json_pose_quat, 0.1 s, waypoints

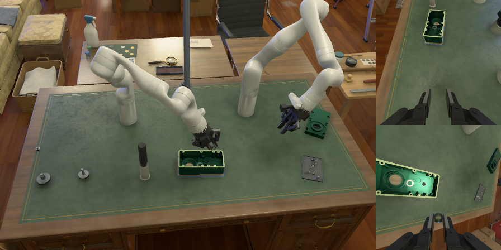R 490 43 231, -5 45 -89, -7 89 45, 16. L 409 389 222, 0 -46 -89, -100 0 0, 28. Camera 1456 -208 1349, -70 10 -71, 12 99 2
{"right": {"position": [0.490, 0.043, 0.231], "rotation": [0.014, 0.037, -0.972, -0.232], "gripper": 0.016}, "left": {"position": [0.409, 0.389, 0.222], "rotation": [0.167, 0.688, -0.687, 0.167], "gripper": 0.028}}

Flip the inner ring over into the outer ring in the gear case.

{"right": {"position": [0.459, 0.027, 0.185], "rotation": [0.008, 0.046, -0.992, -0.115], "gripper": 0.011}, "left": {"position": [0.371, 0.399, 0.206], "rotation": [0.082, 0.703, -0.702, 0.083]}}
